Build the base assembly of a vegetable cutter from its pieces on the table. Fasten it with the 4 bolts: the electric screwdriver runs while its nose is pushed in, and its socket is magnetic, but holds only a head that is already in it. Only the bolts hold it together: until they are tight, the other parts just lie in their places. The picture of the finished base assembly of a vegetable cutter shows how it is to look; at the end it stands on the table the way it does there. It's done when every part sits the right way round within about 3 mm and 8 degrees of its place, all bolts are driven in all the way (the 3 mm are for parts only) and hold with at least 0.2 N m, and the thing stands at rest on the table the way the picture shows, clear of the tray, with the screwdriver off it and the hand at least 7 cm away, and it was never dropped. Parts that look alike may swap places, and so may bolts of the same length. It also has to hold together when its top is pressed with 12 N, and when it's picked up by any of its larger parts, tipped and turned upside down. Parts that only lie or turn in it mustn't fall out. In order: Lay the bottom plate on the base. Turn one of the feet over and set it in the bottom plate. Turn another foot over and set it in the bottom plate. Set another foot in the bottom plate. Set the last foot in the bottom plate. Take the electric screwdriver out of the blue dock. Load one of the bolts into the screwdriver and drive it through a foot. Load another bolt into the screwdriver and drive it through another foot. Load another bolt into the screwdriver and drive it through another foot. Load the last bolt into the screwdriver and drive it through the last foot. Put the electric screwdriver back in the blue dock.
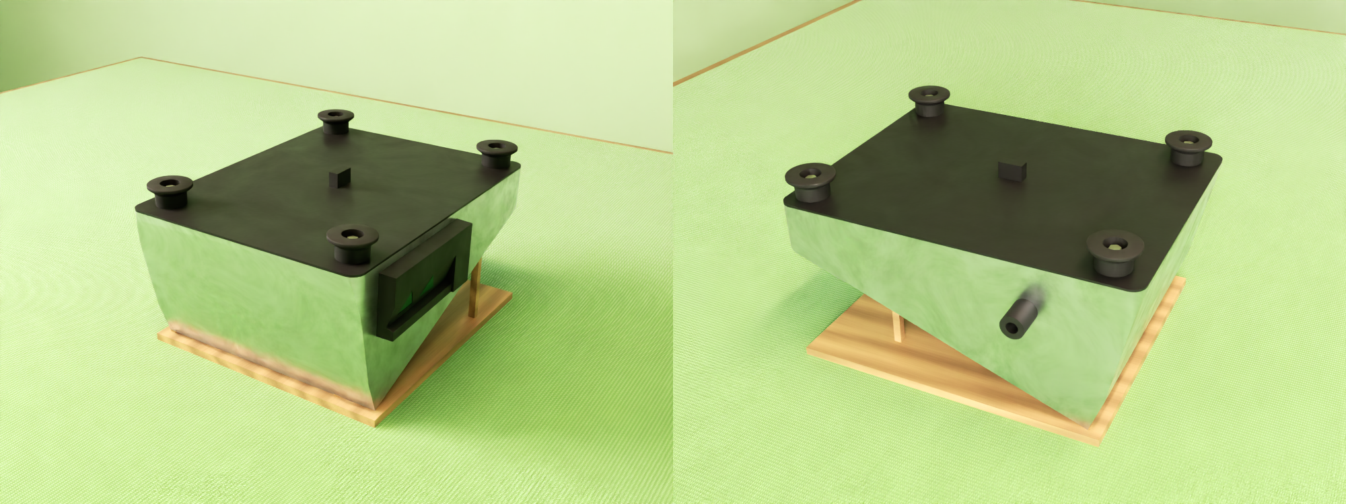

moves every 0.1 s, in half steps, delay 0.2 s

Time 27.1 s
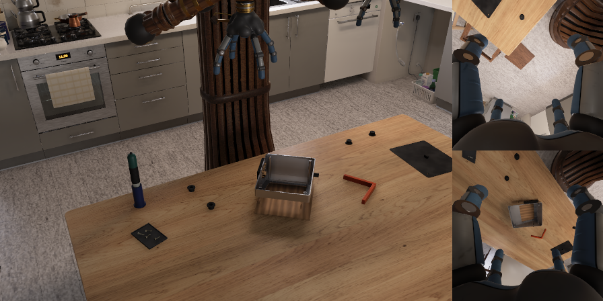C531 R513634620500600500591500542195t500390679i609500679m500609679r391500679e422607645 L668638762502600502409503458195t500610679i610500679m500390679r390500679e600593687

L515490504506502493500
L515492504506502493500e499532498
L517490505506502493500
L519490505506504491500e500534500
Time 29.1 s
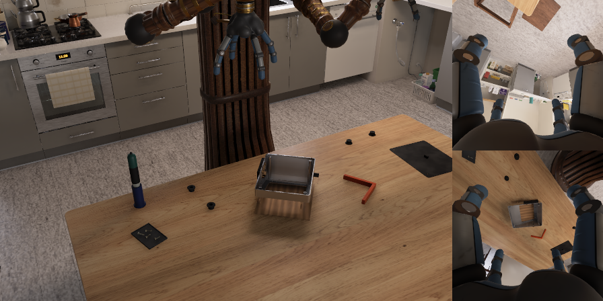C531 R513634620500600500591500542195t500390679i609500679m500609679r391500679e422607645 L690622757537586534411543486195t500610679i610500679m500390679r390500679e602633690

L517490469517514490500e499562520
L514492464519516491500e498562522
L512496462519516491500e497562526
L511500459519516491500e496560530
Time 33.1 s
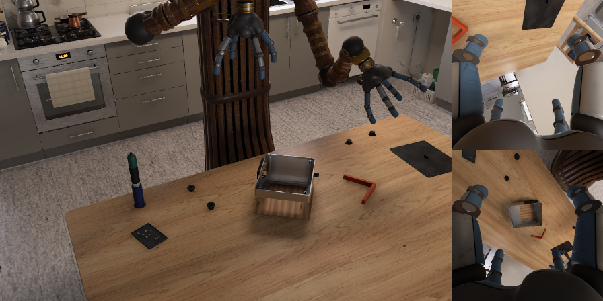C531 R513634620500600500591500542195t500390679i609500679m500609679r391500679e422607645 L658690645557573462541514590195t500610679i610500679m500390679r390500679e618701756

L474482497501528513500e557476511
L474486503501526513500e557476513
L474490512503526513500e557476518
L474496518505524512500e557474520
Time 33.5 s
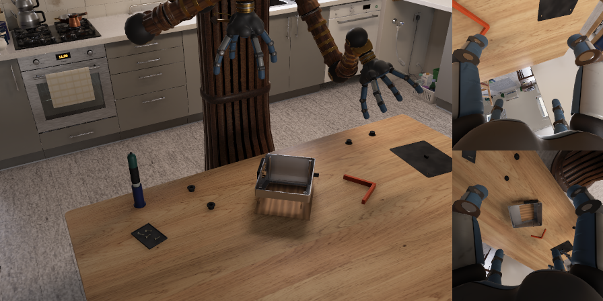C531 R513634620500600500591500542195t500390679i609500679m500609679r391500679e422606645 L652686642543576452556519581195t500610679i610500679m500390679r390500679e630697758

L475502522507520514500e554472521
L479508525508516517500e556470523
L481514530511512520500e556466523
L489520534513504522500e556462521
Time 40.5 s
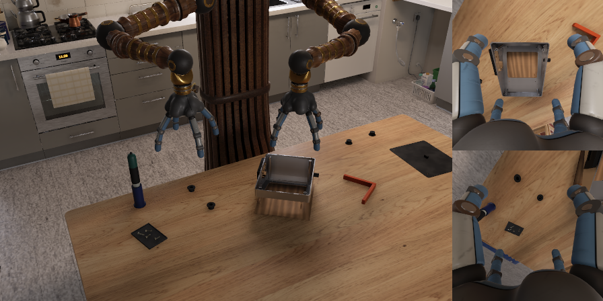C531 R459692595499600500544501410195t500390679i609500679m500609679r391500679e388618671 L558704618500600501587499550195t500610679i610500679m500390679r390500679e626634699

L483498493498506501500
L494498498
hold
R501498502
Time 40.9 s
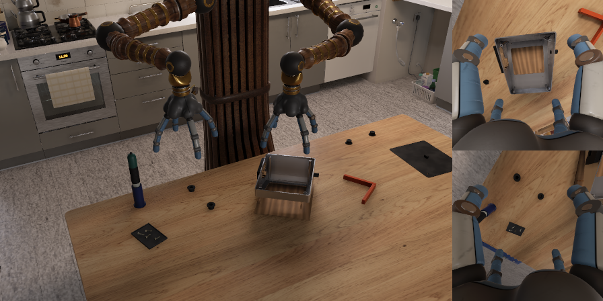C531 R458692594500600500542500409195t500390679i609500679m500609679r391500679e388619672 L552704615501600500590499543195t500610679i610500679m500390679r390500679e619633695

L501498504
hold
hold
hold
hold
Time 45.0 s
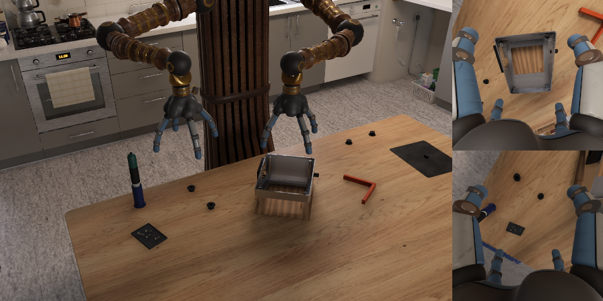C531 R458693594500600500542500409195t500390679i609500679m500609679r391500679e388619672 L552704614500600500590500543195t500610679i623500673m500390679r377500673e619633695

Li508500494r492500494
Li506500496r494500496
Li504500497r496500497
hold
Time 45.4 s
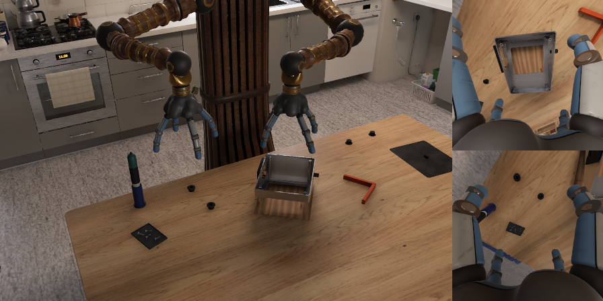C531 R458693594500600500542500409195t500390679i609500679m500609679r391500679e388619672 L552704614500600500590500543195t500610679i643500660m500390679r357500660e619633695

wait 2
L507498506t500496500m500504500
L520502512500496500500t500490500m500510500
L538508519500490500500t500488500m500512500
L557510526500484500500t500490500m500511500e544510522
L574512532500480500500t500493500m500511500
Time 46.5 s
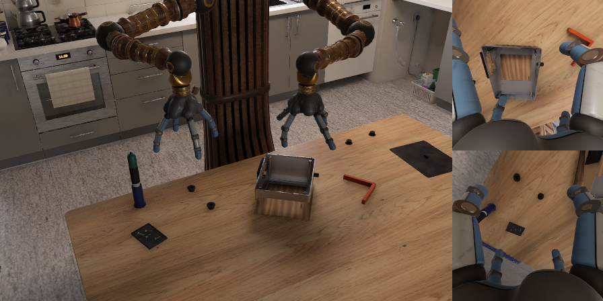C531 R458693594500600500542500409195t500390679i609500679m500609679r391500679e388619672 L566707620501600500584500555167t500594679i646500658m500408679r354500658e634637704

L593516540500472500500t500492500m500511500e559518551
L594514542502474501500t500492500m500512500
L595514540502474501500t500492500m500512500
L593518540502472501500t500492500m500512500e546516554
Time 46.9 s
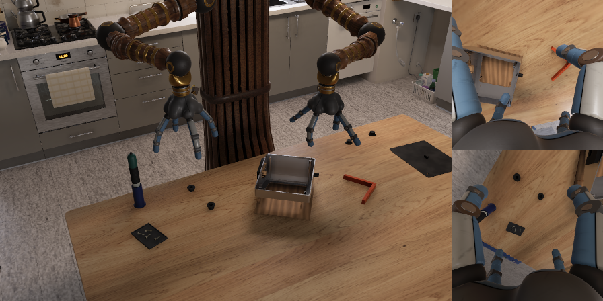C531 R458693594500600500542500409195t500390679i609500679m500609679r391500679e388619672 L589712630500600499568500573143t500585679i646500658m500423679r354500658e649642716

L595520540501472498500t500492500m500512500
L597520541501474498500t500492500m500512500
L599518539500474500500t500491500m500512500e536512557
L597516539500472500500t500489500m500513500
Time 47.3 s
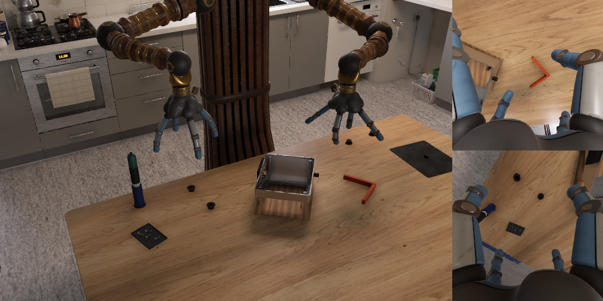C531 R458693594500600500542500409195t500390679i609500679m500609679r391500679e388619672 L609716638500600500551500586119t500575679i646500658m500437679r354500658e661646730

L597514541502472501500t500488500m500513497
L595512540502472499500t500488500m500513492e528508551
L597512539501474498500t500487500m500512489
L596516536500474500500t500487500m500512487
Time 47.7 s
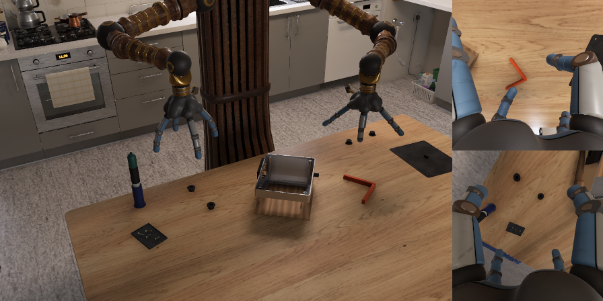C531 R458693594500600500542500409195t500390679i609500679m500609679r391500679e388619672 L631720647499600500532500595091t500562679i646500658m500451679r354500658e669650745

L590518537500472500500t500487494m500511491e519508545
L587516538501472498500t500487489m500510495
L591514537501472498500t500488486m500508498
L594516536500472500500t500489489e510504538
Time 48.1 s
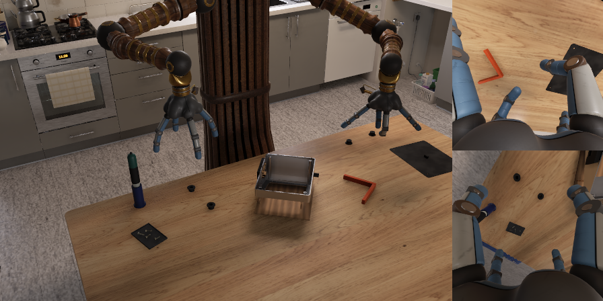C531 R458693594500600500542500409195t500390679i609500679m500609679r391500679e388620672 L652723655500600500511500599059t500546678i646500658m500467665r354500658e674652757

L593516538500474500500t500490494m500502500
L593516540501474498500
L591518539501474498500t500495499e508502531
L585518538498476499500t500503502m500502499
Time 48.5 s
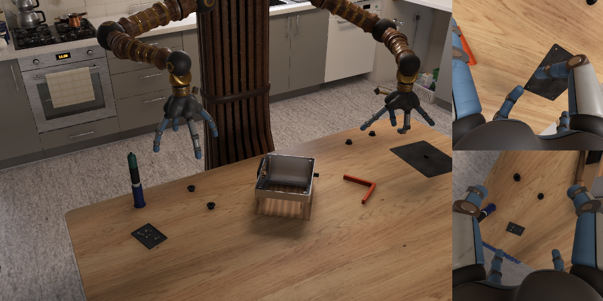C531 R458692594500600500542500409195t500390679i609500679m500609679r391500679e388619672 L670726662500600500492500600038t500532664i646500658m500475663r354500658e677653767

L572514534498478499500t500503501i497500502m500509495r503500502
L556510530501482498500i499500501m500501500r501500501
L538508521501488498500t500495499i501500499m500498501r499500499
L525504515501492498500t500495499e502494501
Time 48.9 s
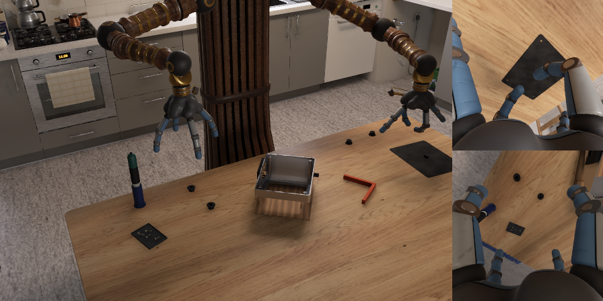C531 R459692594500600500542500409195t500390679i609500679m500609679r391500679e388620672 L691731671499600500471500596033t500530664i645500658m500477662r355500658e678654775

hold
L503500503
hold
L499498502
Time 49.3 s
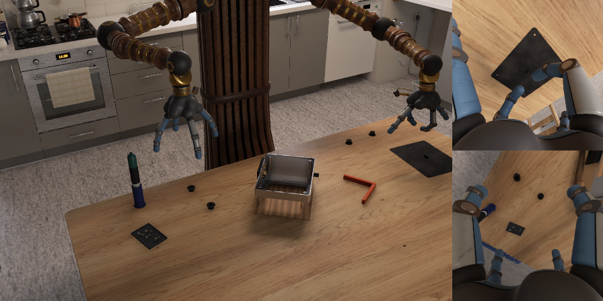C531 R459692594500600500542500409195t500390679i609500679m500609679r391500679e388619672 L697732674500600501465500594031t500526663i646500658m500475663r354500658e679654777

hold
hold
hold
hold
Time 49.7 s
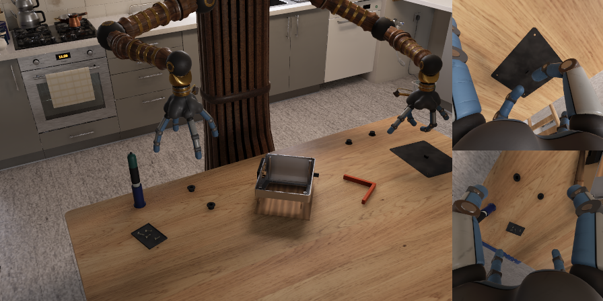C531 R459692594500600500542500409195t500390679i609500679m500609679r391500679e388619672 L697732674500600501465500594031t500525663i646500657m500475663r354500657e679654777

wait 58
L499500502
L504512499
L511528497
L521546493
L530560489
L535572487
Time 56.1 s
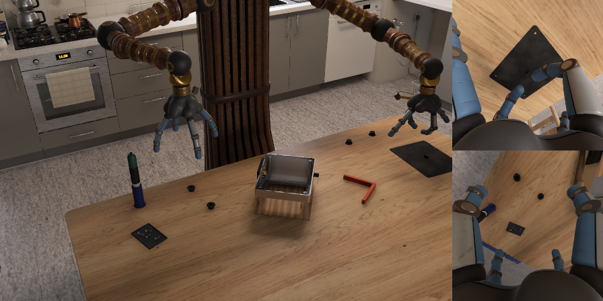C531 R458692594500600500542500409195t500390679i609500679m500609679r391500679e388619672 L699737673500600501465499594031t500525663i646500657m500475663r354500657e678655775

L537578487498500499500e478512453
L532572488
L527558491
L516548494
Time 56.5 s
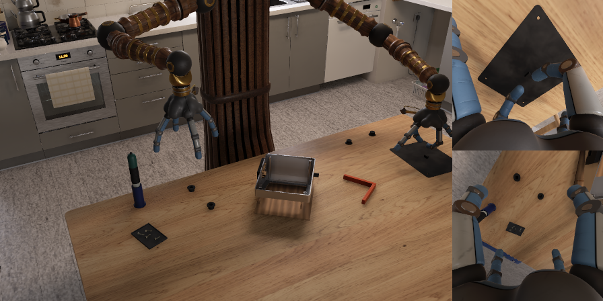C531 R459692594500600500542500409195t500390679i609500679m500609679r391500679e388619672 L705751670499600501465499594031t500525663i646500657m500475663r354500657e674658767

L507538496
L504530499
L502522501
L501512502
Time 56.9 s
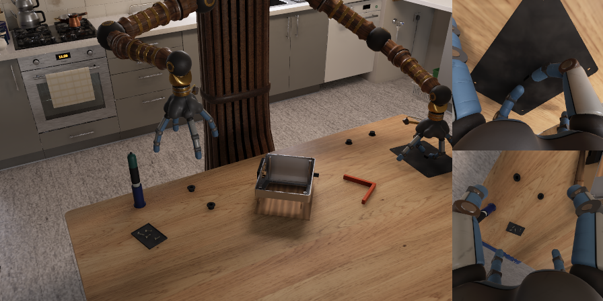C531 R458692594500600500542500409195t500390679i609500679m500609679r391500679e388619672 L709764668499600501465499594031t500525663i646500657m500475663r354500657e670661760

hold
hold
hold
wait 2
L498500501
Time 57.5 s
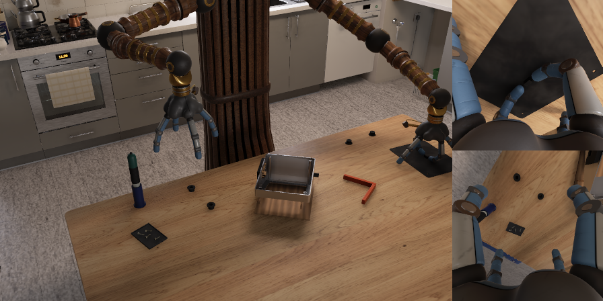C531 R458692594500600500542500409195t500390679i609500679m500609679r391500679e388619672 L710766668500600500465500594031t500525663i646500657m500475663r354500657e668662758

hold
L499500502
hold
L499500504
L499502504
hold
L499502502
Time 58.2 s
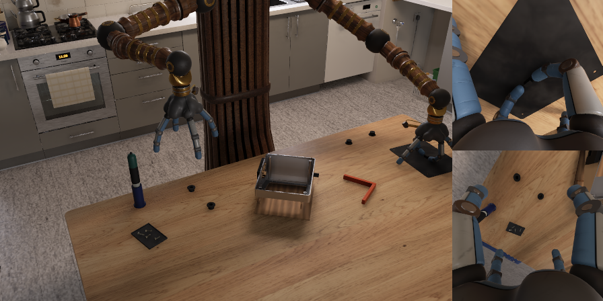C531 R458692594500600500542500409195t500390679i609500679m500609679r391500679e388619672 L710767668500600500465500594031t500525663i646500657m500475663r354500657e668662758

L499504502
L499506502
hold
L499498502m500499501
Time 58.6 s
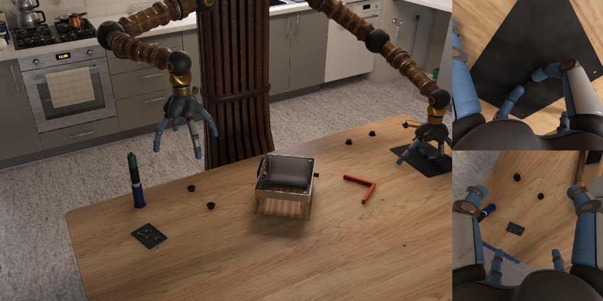C531 R458692594500600500542500409195t500390679i609500679m500609679r391500679e388619672 L710767668500600500465500594030t500525662i646500657m500475662r354500657e668662758

hold
hold
hold
hold
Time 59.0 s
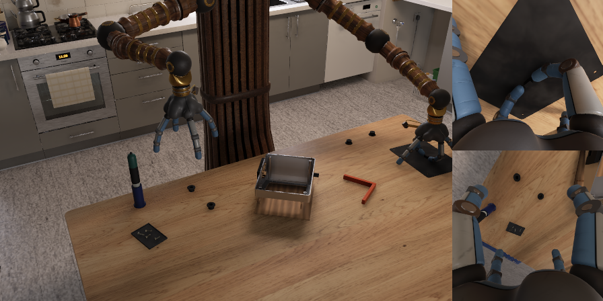C531 R459693594500600500542500409195t500390679i609500679m500609679r391500679e388619672 L710767668500600500465500594030t500525663i646500657m500475663r354500657e668662758

hold
hold
hold
hold
Lt500501501
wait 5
Lt500498500m500502500
Lt500495500m500505500
hold
Lt500495500m500505500
Lt500495500m500505500
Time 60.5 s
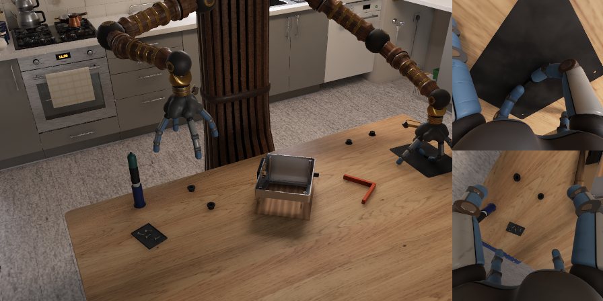C531 R458692594500600500542500409195t500390679i609500679m500609679r391500679e388619672 L710767668500600500465500594029t500524663i646500657m500476663r354500657e668662758

Lt500495500m500505500
Lt500501500m500505500
Lm500502500
Lt500494496i497500503m500508494r503500503
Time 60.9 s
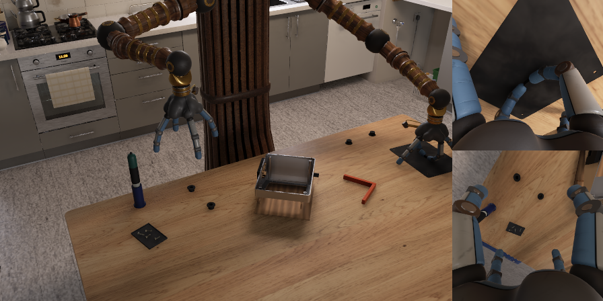C531 R458692594500600500542500409195t500390679i609500679m500609679r391500679e388619672 L710767668500600500465500594017t500518663i646500657m500482663r354500657e668662758

Lt500486491i493500506m500516487r507500506
Lt500482487i493500506m500522481r507500506
L499488502t500484488i492500506r508500506
L499478502i492500506r508500506
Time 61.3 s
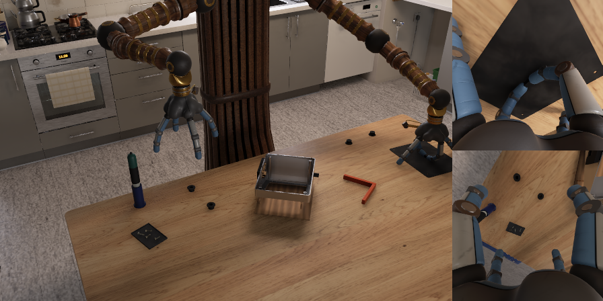C531 R459693594500600500542500409195t500390679i609500679m500609679r391500679e388619672 L710767668500600500465500594012t500517662i644500660m500485662r356500660e668662758

L499468502500502500500i492500506r508500506
L495458503500504500500i492500505m500523481r508500505
L489456501500508500500i492500505r508500505
L486460498500512500500i492500505r508500505
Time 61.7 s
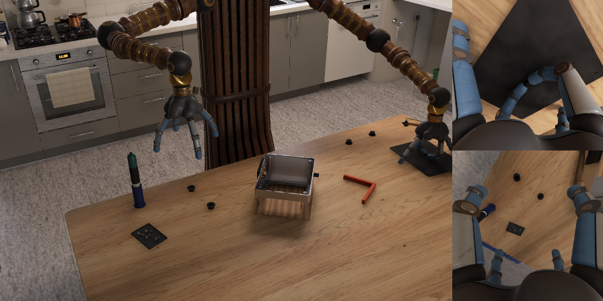C531 R459693594500600500542500409195t500390679i609500679m500609679r391500679e388619672 L709765668500600500465500594012t500516662i635500666m500484662r365500666e669662760

L479466494500518500500i492500505r508500505
L472468490499522502500i493500504r507500504
L465466491499526502500
L463462492500530500500e509484496
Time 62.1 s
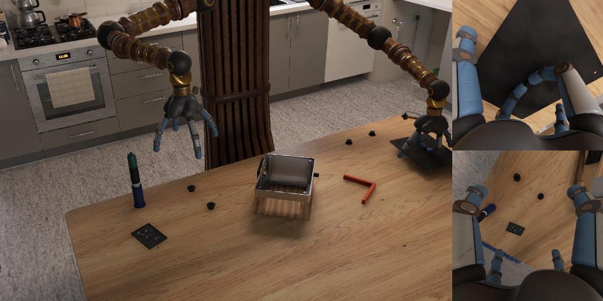C531 R459692594500600500542500409195t500390679i609500679m500609679r391500679e388619672 L706756667501600500475500597012t500516662i625500673m500485662r375500673e671660763

L459458491500532500500i498500501r502500501
L456452486499534502500i498500501r502500501
L454452486499536502500
L452454485500536500500
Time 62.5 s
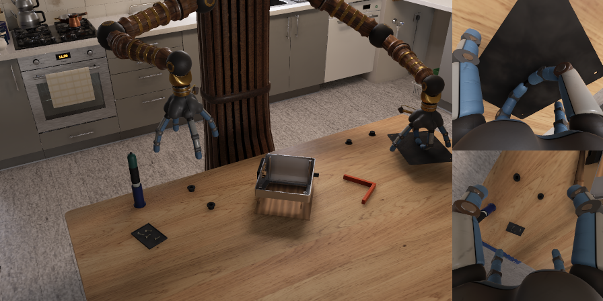C531 R459692594500600500542500409195t500390679i609500679m500609679r391500679e388619672 L699750665501600500494500600012t500516662i620500675m500485662r380500675e674658765

L452454485500536500500i499500500r501500500e507476483
L454452487501538502500
L453454489501538502500i499500500r501500500
L452454487500536500500i498500501r502500501
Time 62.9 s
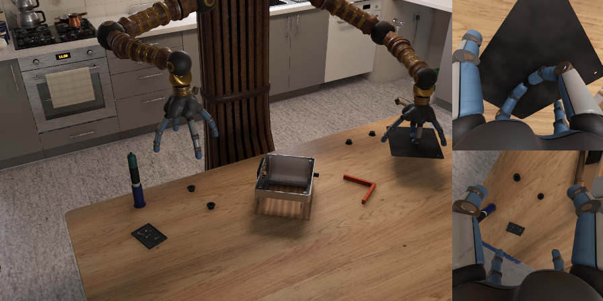C531 R459692594500600500542500409195t500390679i609500679m500609679r391500679e388619672 L688740660501600500525500597011t500516662i618500676m500485662r382500676e675654764

L452452487500536500500
L450454486499536502500e504474476
L450462484499536502500i499500500r501500500
L452470485499536502500
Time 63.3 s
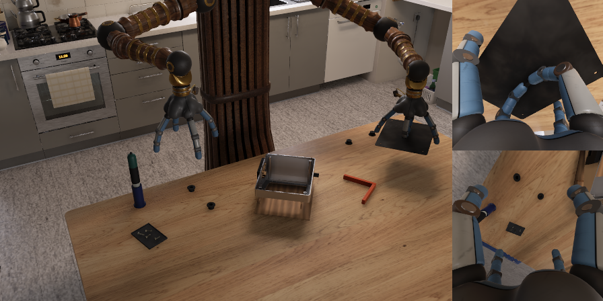C531 R459693594500600500542500409195t500390679i609500679m500609679r391500679e388619672 L677730657501600500552499586011t500516662i617500677m500485662r383500677e677649762

L450476486499538502500
L446480485500538500500
L442486484500536500500e489486464
L441492482499536502500
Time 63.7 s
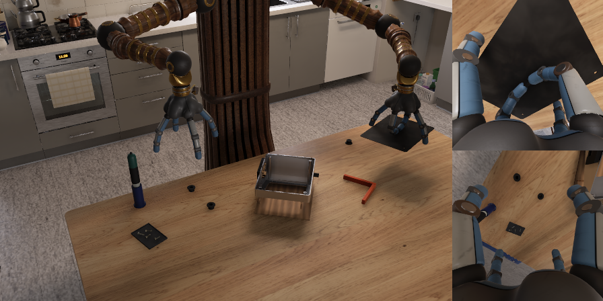C531 R458693594500600500542500409195t500390679i609500679m500609679r391500679e388619672 L667725654500600500571500570011t500516662i615500677m500485662r385500677e677646758

L439494481499536502500
L438494483500536500500
L438492483500536500500e484490460
L440494484499536502500
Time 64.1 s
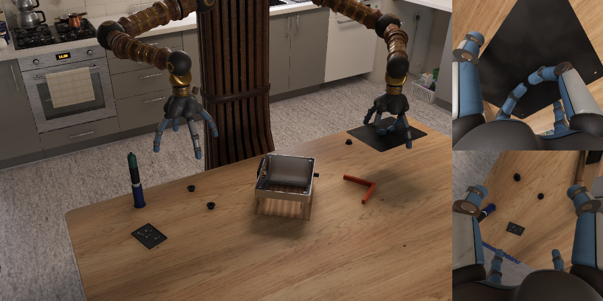C531 R458693594500600500542500409195t500390679i609500679m500609679r391500679e388619672 L654723649500600500588500547011t500516662i615500677m500485662r384500677e675644751

L438494483499536502500
L436494485500536500500
L438492485498536499500e478490459
L442492486498536501500
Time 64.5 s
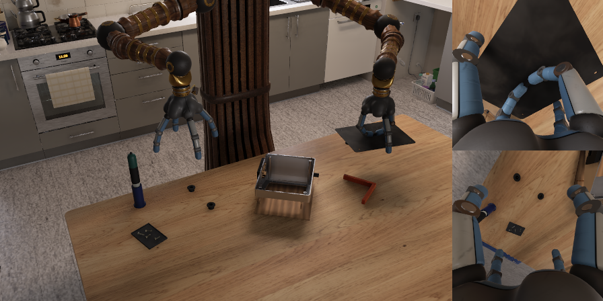C531 R458693594500600500542500409195t500390679i609500679m500609679r391500679e388619672 L639723644500600500599500517011t500516662i615500677m500485662r384500677e671643744

L443492487499536502500
L443496489500538500500
L440496486500538500500m501523480
L439494481499536502500e471490455
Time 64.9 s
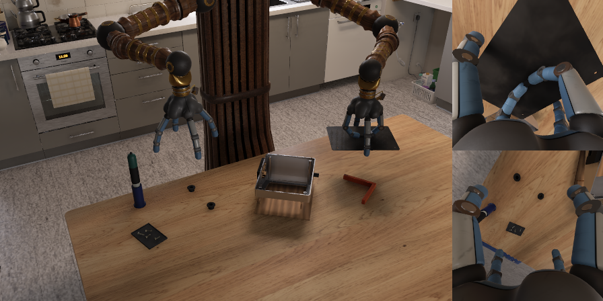C531 R458693594500600500542500409195t500390679i609500679m500609679r391500679e388619672 L625723640500600500599500488011t500516662i615500677m500485662r384500677e667641736

L441492480498536501500
L443492480498536499500m500523480
L441494482500536500500
L439496481499536502500
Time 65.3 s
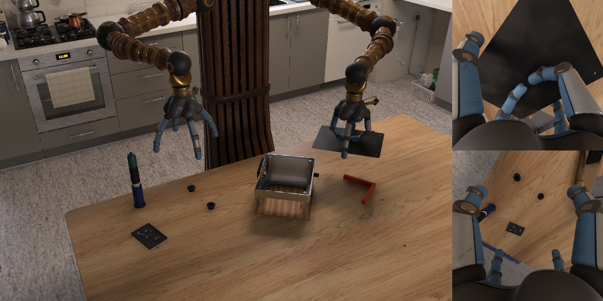C531 R458693594500600500542500409195t500390679i609500679m500609679r391500679e388619672 L613723636500600500593500464011t500516662i615500677m500485662r384500677e661639728

L436496483499536502500e460490458
L436496485498536499500
L438494483498536499500
L441496482500536500500t500485489
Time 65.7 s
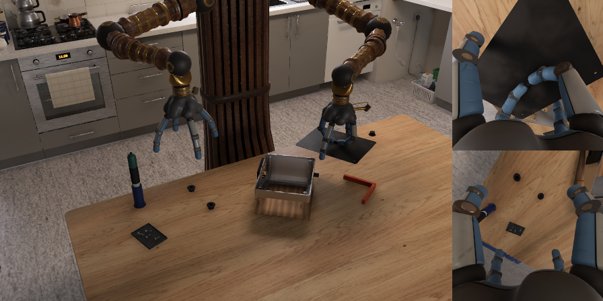C531 R458693594500600500542500409195t500390679i609500679m500609679r391500679e388619672 L598723631499600501577501436011t500516662i615500677m500485662r384500677e653638719

L443494480499536502500
L441494480498538501500e450490462
L441496482498538499500
L438496483498536499500
